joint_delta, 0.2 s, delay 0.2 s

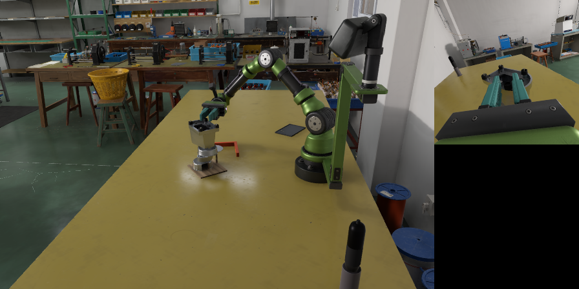R joints 37 44 5 91 25 126 -2, 436 -42 210, 18 98 -5, 98 -18 0, 26. Camera 173 1244 648, 16 -91 -39, -99 -16 -4

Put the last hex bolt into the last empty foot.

R499497500500500501502500
